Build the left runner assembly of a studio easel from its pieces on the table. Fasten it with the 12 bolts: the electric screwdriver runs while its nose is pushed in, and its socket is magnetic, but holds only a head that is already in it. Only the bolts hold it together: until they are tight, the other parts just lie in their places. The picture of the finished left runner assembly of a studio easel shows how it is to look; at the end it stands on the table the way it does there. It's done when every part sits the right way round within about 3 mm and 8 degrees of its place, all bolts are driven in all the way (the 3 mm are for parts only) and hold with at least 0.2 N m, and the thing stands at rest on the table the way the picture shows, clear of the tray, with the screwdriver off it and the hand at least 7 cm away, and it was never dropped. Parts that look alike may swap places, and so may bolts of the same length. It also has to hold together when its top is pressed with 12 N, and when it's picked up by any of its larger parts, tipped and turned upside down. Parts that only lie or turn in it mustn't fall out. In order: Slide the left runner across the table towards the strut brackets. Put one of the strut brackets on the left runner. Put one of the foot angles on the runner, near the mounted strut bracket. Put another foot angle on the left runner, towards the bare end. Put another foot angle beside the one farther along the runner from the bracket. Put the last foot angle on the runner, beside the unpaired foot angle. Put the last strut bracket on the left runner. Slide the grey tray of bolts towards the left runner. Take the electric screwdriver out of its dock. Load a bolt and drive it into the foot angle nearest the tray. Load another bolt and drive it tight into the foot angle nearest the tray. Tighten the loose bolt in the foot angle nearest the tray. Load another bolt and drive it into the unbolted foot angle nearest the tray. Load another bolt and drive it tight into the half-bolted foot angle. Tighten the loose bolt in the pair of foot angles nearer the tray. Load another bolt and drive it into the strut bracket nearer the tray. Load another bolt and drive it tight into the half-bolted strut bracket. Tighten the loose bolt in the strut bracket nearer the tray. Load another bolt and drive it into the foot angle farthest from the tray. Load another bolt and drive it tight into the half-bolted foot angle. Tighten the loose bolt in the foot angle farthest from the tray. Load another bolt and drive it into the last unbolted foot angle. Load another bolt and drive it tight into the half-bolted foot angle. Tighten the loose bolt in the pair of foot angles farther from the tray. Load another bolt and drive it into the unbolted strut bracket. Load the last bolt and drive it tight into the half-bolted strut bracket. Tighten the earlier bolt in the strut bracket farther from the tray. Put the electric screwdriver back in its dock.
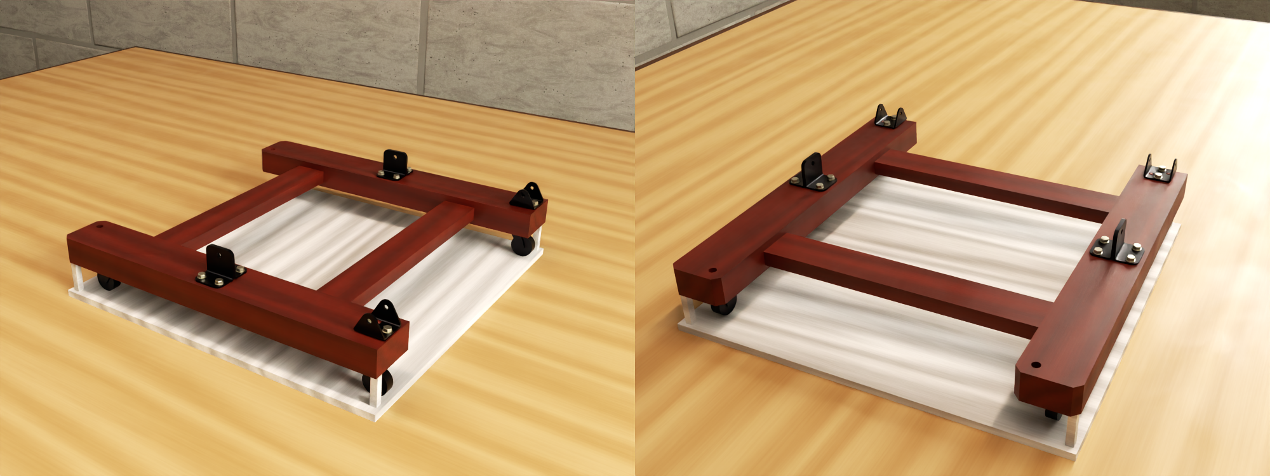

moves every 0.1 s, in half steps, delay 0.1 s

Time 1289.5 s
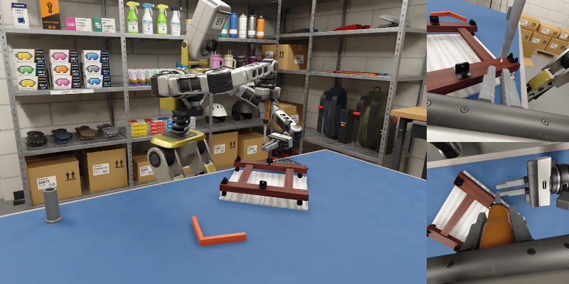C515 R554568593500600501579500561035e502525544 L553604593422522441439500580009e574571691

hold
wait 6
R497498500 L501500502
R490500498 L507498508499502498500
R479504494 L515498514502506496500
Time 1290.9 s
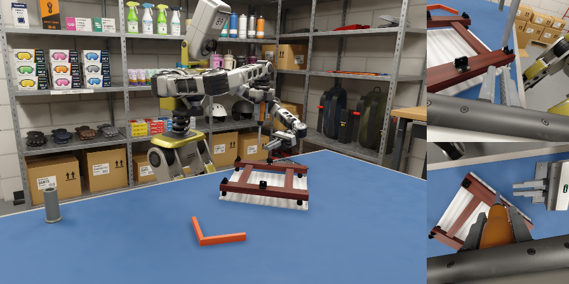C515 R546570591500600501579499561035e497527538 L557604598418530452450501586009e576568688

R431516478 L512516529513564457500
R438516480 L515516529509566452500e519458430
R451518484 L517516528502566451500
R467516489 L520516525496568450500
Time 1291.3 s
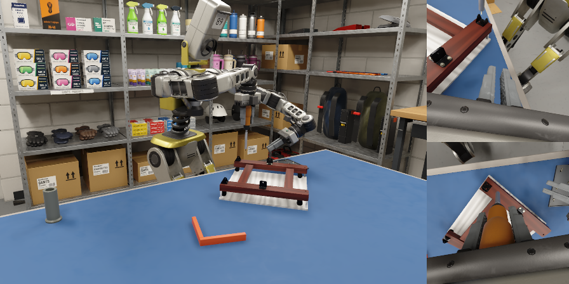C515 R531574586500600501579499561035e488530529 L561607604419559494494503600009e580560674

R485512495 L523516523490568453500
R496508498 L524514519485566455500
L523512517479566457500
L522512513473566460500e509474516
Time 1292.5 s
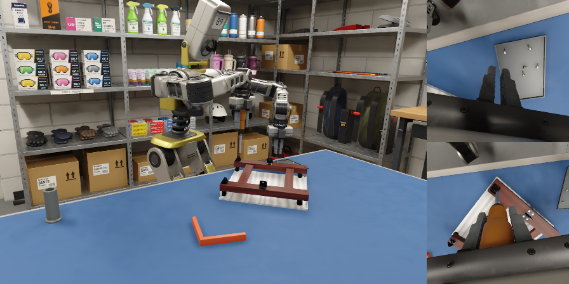C515 R526577585500600501579500561035e484532526 L574615614499600501600501499009e583548684

L512508514500582500500
L514508517500582500500
L513508518500582500500e499490514
L512508516500582500500
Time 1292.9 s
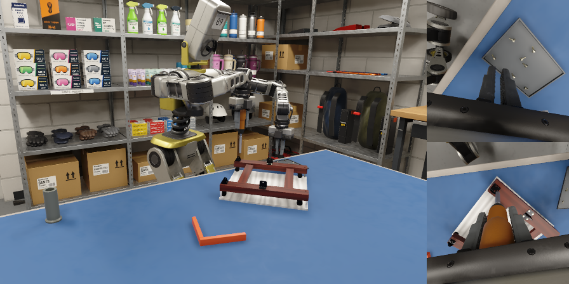C515 R526577585500600501579500561035e484532526 L577616617500600500581500441009e583547687

L513506515500580500500
L510506515500580500500
L510506515500582500500
L513506515500582500500
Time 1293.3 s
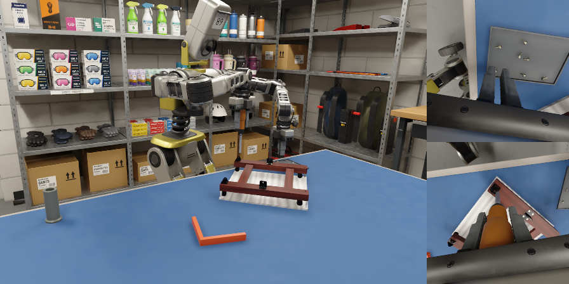C515 R526577585500600501579500561035e484532526 L580618620499600500531500405009e583546690

L513508515500582500500e499490511
L513510515499580498500
L510508515499572498500
L509506513500562500500
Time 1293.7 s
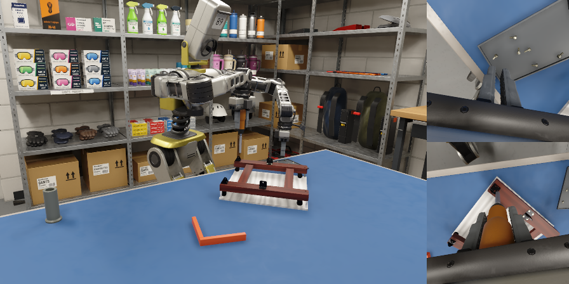C515 R526577585500600501579500561035e484532526 L583620624500600500470500405009e582544693

L505504509500544500500
L504502507500526500500
L501502504500512500500
hold
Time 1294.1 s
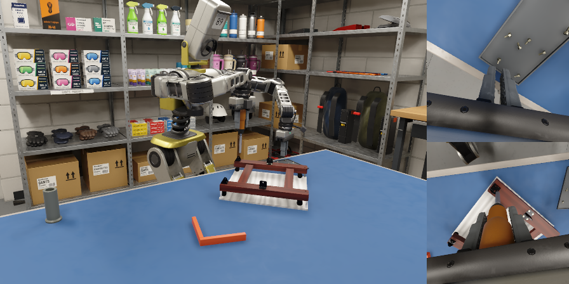C515 R526577585500600501579500561035e484532526 L584621626500600500439500421009e582544695

hold
hold
hold
hold
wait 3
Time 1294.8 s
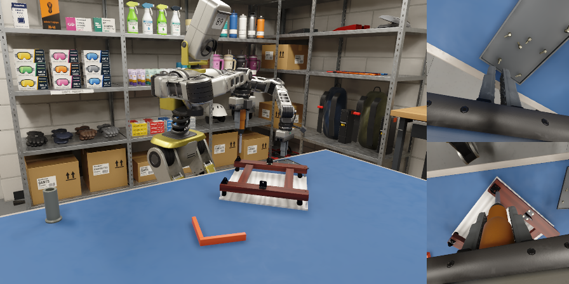C515 R526577585500600501579500561035e484532526 L584621626500600500438500422009e582544695

hold
hold
hold
hold
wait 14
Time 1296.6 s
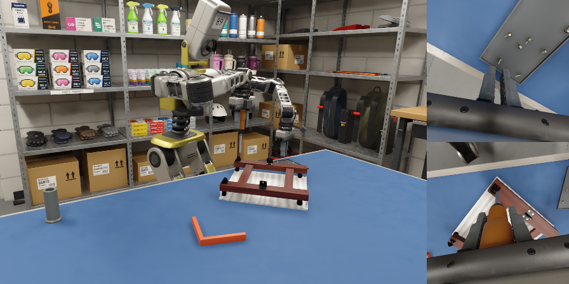C515 R526577585500600501579500561035e484532526 L584621626500600500438500422009e582544695

hold
hold
hold
hold
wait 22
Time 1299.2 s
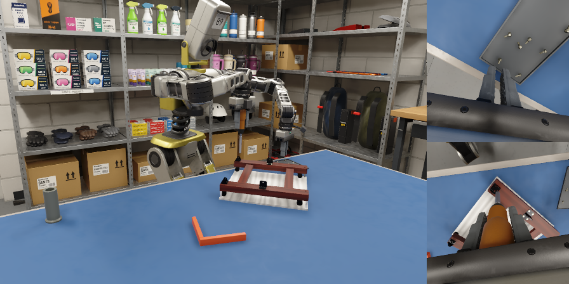C515 R526577585500600501579500561035e484532526 L584621626500600500438500422009e582544695

hold
hold
hold
hold
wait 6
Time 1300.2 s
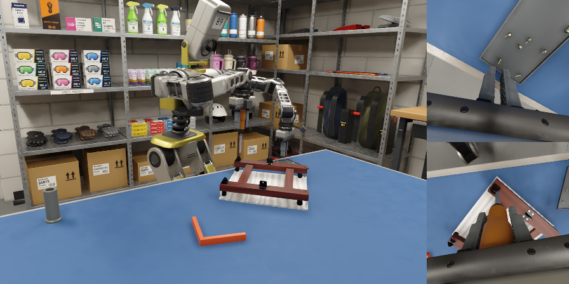C515 R526577585500600501579500561035e484532526 L584621626500600500438500422009e582544695

hold
hold
hold
hold
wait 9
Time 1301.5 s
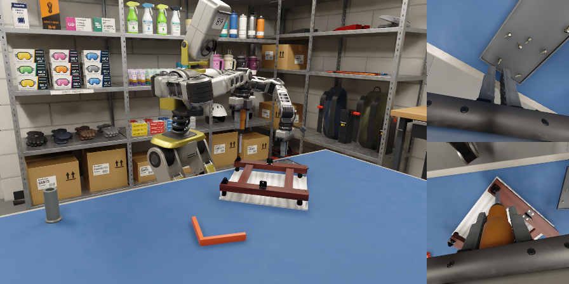C515 R526577585500600501579500561035e484532526 L584621626500600500438500422009e582544695

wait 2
L502500499
L505504496500502500500
L509510492500506500500
L514520488500508500500
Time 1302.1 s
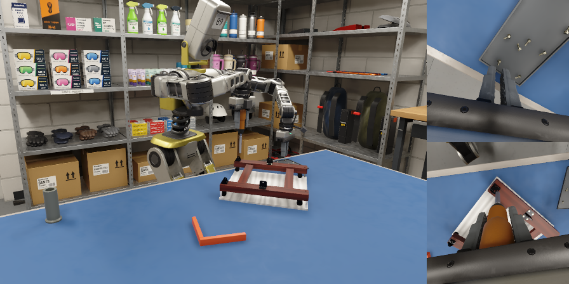C515 R526577585500600501579500561035e484532526 L585622626500600500437500423009e582544694

L514524488501508502500
L509524489500508500500
L505520493
L502512499500502500500
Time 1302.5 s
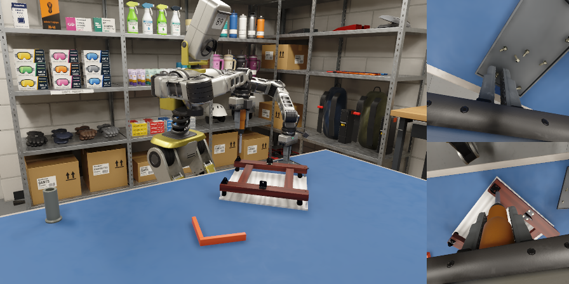C515 R526577585500600501579500561035e484532526 L587627623499600500432500426009e583546691

L500506500
hold
L500502500500500500497
hold
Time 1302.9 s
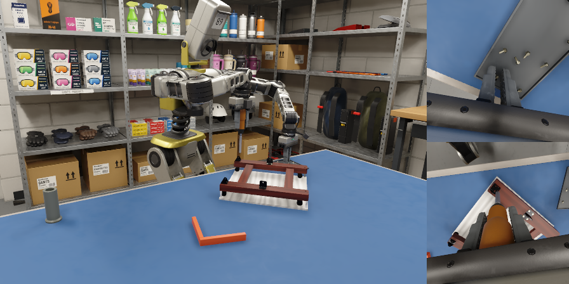C515 R526577585500600501579500561035e484532526 L587628623499600500432500427008e583547690

hold
hold
hold
hold
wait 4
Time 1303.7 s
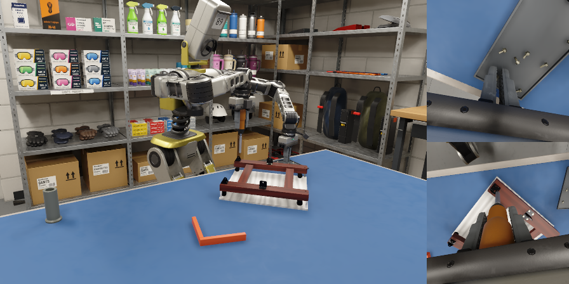C515 R526577585500600501579500561035e484532526 L587628623499600500432500427006e583547690

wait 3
L500500500
L500498500
L503492497
L509486495
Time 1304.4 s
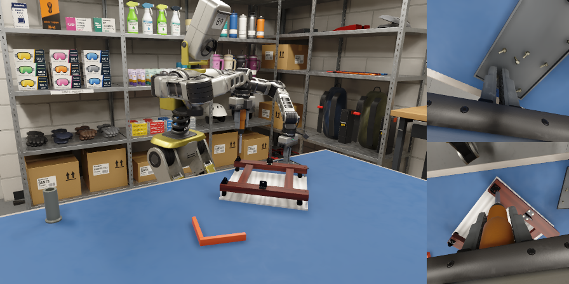C515 R526577585500600501579500561035e484532526 L587627623499600501432500427006e583547690

L512490492
L511498491500498500500
L509504489
L508508493
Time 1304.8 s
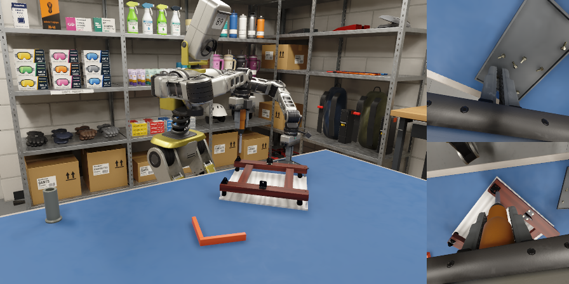C515 R526577585500600501579500561035e484532526 L590626621499600500433500426006e583547689

L503508497e500496494
Re500506500 L502506499499500498500
Le502498499
hold
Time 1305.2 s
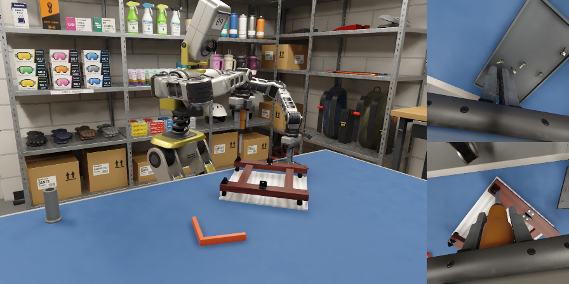C515 R526577585500600501579500561035e484532526 L590628620500600500432500426006e583547687

L500500500500500500505
hold
hold
hold
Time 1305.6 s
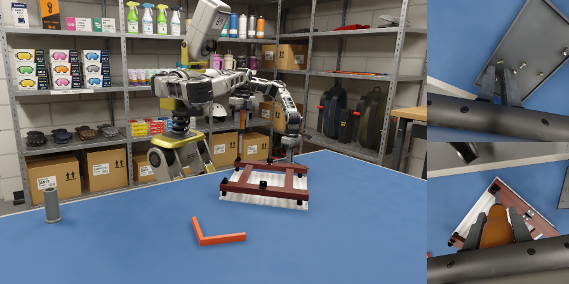C515 R526577585500600501579500561035e484532526 L590628620500600500433500426011e583547687

hold
hold
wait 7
L498496501
L498490501
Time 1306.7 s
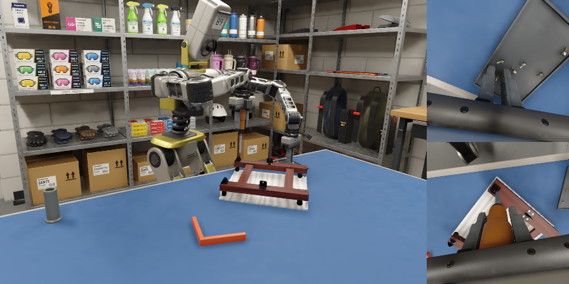C515 R526577585500600501579500561035e484532526 L590627620500600500432500426011e583546687

L494480505
L489472512500500500503
L486474515
L485480510500502500497
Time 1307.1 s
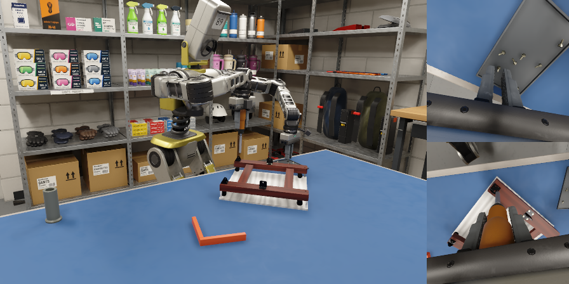C515 R526577585500600501579500561035e484532526 L589623622500600500432500426014e583545690

L491490505
hold
hold
L500500500
hold
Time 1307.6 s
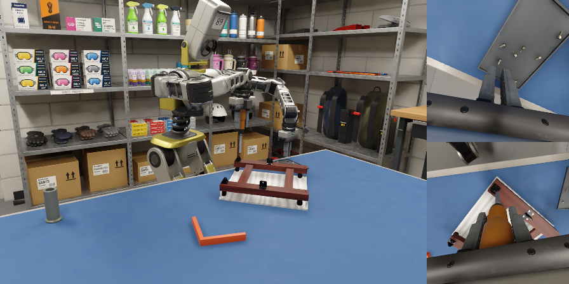C515 R526577585500600501579500561035e484532526 L587621623500600500432500427010e583544692

hold
hold
hold
hold
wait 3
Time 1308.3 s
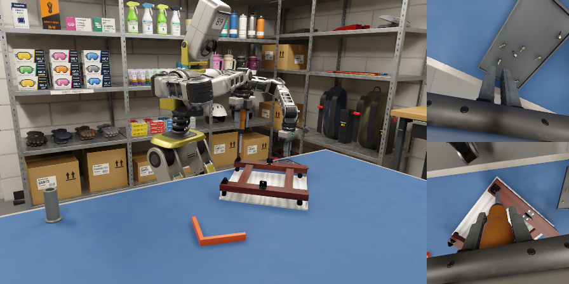C515 R526577585500600501579500561035e484532526 L587621623500600500432500427010e583544692

hold
hold
hold
hold
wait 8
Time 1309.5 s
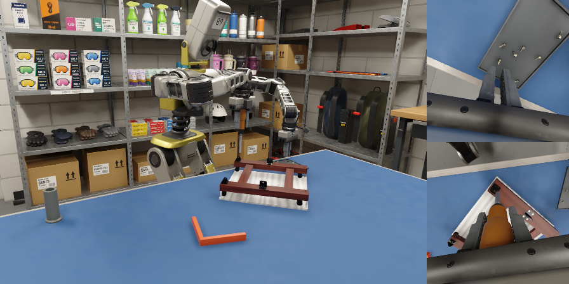C515 R526577585500600501579500561035e484532526 L587621623500600500432500427010e583544692

hold
hold
hold
hold
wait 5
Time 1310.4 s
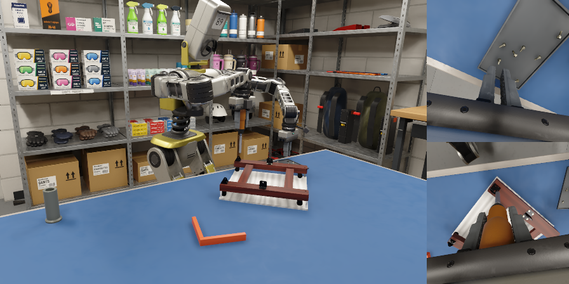C515 R526577585500600501579500561035e484532526 L587621623500600500432500427010e583544692

hold
hold
hold
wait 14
R499504498 L500502500
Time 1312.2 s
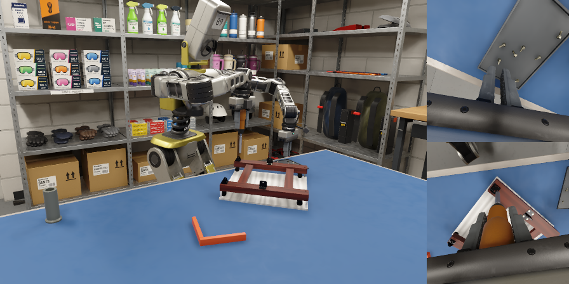C515 R526577585500600501579500561035e484532526 L587621623500600500432500427010e583544692

R499510498 L500508500
R499518498 L500514500
R500524497 L500520500500498500500
R502522499 L500524500
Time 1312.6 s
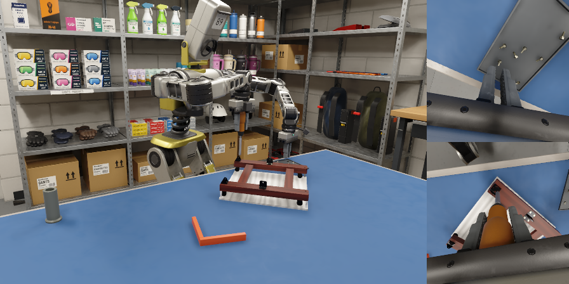C515 R526580584500600501579500561035e484533526 L587623623500600500432500427010e583544691

R500516500 L500524500
R500510500 L498518501
R500504500 L500510500
R500502500
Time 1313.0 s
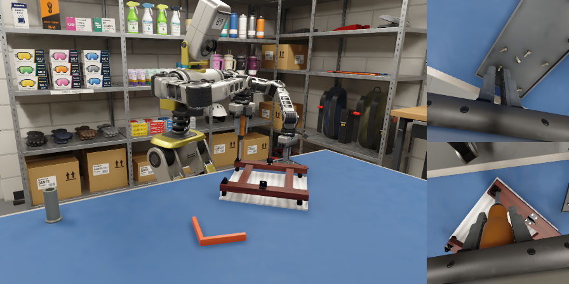C515 R526584584500600501579500561035e484536526 L587628623500600500433500426010e583546691

R498502501 L500502500500500500496
R500504500
R500504500
R500504500 L500502500500500500497
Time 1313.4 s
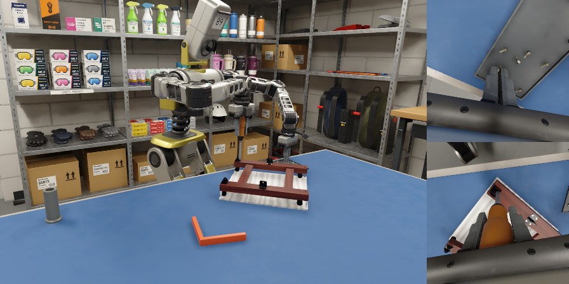C515 R526585584500600501579500561035e484536526 L587628623500600500433500426002e583547690

hold
R500504500
hold
R499506498
hold
R499508498
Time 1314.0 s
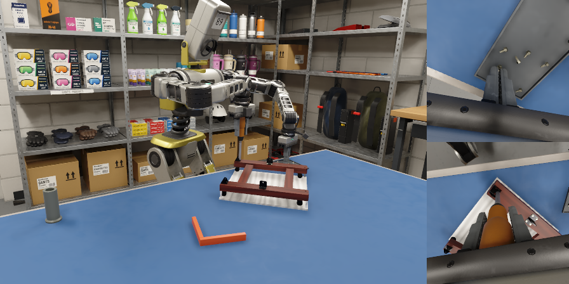C515 R526585584500600501579499561035e483537526 L587628623500600500433500426001e583547690

hold
hold
hold
hold
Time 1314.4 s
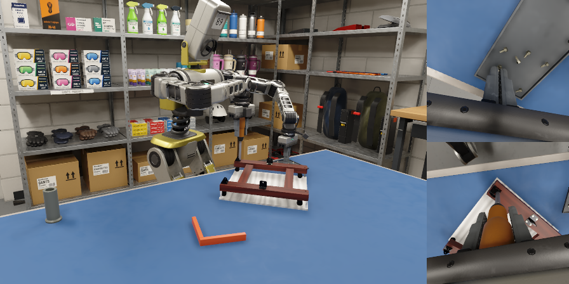C515 R526586584500600501579499561035e483537526 L587628623500600500433500426001e583547690

hold
hold
hold
hold
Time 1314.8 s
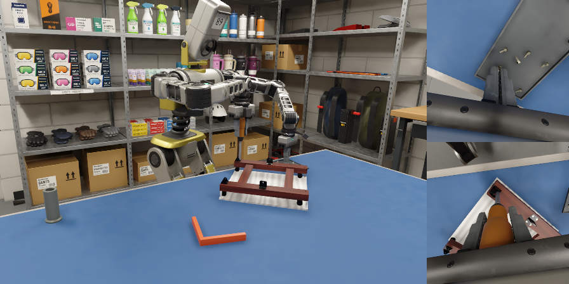C515 R526586584500600501579499561035e483537526 L587628623500600500433500426001e583547690

hold
hold
R500508500
hold
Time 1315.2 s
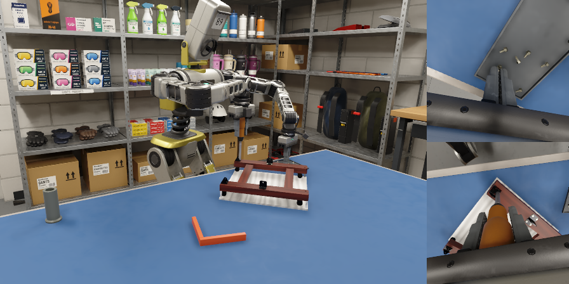C515 R526586584500600501579499561035e483537526 L587628623500600500433500426001e583547690

R499508498
hold
hold
hold
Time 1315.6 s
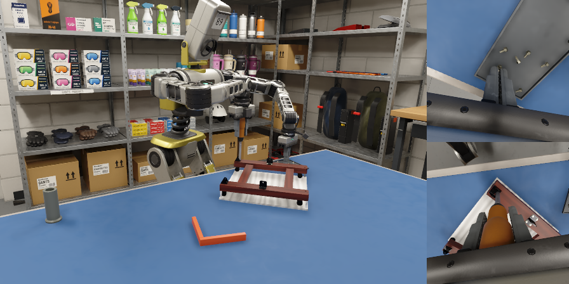C515 R526586584500600501579499561035e483537526 L587628623500600500433500426001e583547690

hold
hold
hold
hold
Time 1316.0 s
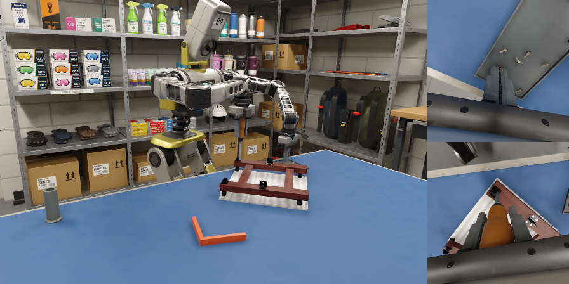C515 R526586584500600501579499561035e483537526 L587628623500600500433500426001e583547690

R500504500
R498500501
R500498500
R499498498
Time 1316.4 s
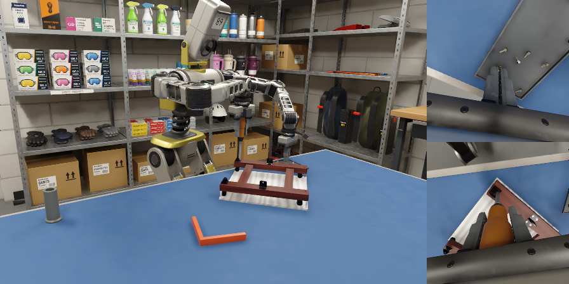C515 R526586584500600501579499561035e483537526 L587628623500600500433500426001e583547690

hold
hold
hold
hold
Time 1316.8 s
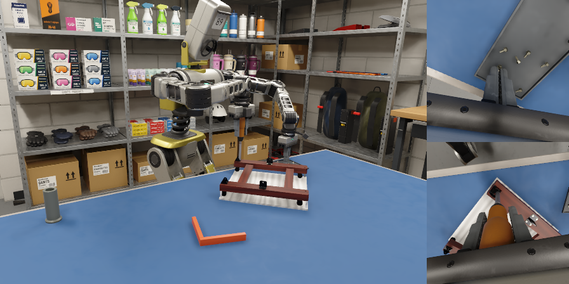C515 R526586584500600501579499561035e483537526 L587628623500600500433500426001e583547690

hold
hold
hold
hold
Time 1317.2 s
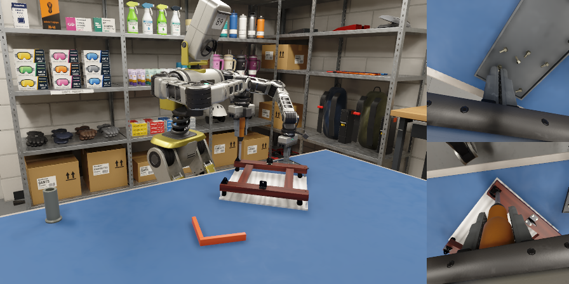C515 R526586584500600501579499561035e483537526 L587628623500600500433500426001e583547690

hold
L500496500
L498488501
L499476498500492500500
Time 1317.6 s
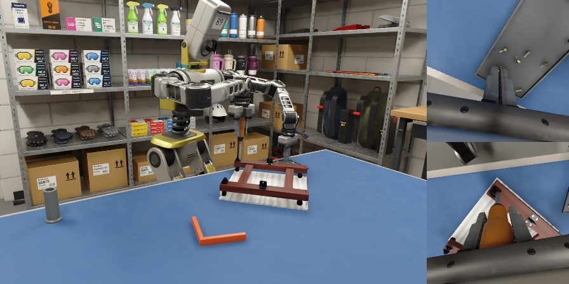C515 R526586584500600501579499561035e483537526 L587627623500600500432500426001e583547690

L496468495500482500500
L491470492501464502500
L487478488501442502500
L484484485500428500500e504496489
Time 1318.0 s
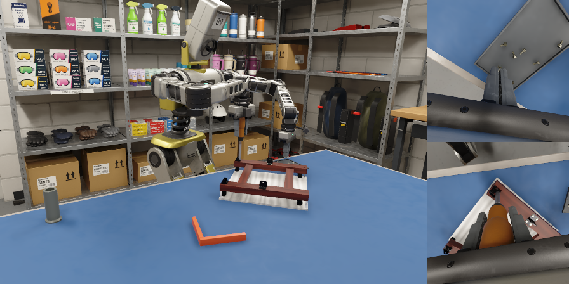C515 R526586584500600501579499561035e483537526 L586621622499600500450500414001e583545691

L481490485500420500500
L480492483500414500500
L481494482500412500500
L481494482500414500500
